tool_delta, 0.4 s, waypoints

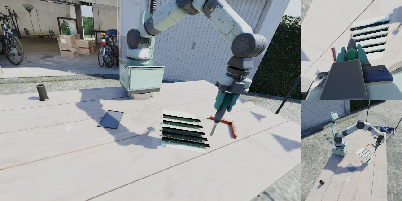R 310 239 458, 0 100 0, -99 0 12, 34. Camera 451, 5 47 88, 99 -11 0

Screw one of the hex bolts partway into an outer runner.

R516531520500500499466
